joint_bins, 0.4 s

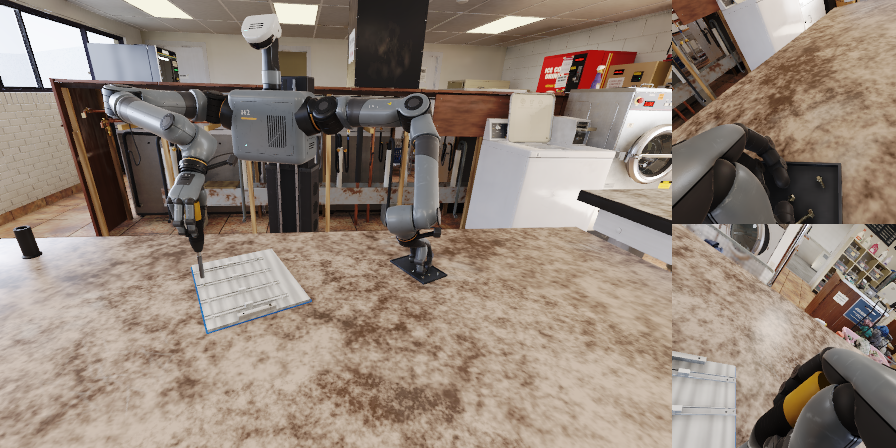R joints 85 48 -81 101 -125 63 -109, 557 18 935, 4 2 -100, 98 18 4, 27, tips 17 27 123, 26 70 124, 6 70 124, -14 42 56. L joints 39 95 -84 86 -97 77 -2, 294 588 762, 9 24 -97, 98 -20 4, 4, tips 17 -32 108, 25 -61 109, 6 -44 75, -13 -40 66. Torso joints 635. Base. Camera 1150 526 1245, -90 -23 -38, -26 97 2

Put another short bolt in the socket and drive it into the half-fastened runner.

128 128 128 128 128 128 128 30 128 128 128 128 128 128 128 128 128 128 128 128 128 126 128 125 128 129 128 12 128 128 128 128 128 128 128 128 128 128 128 128 128 128 128 128
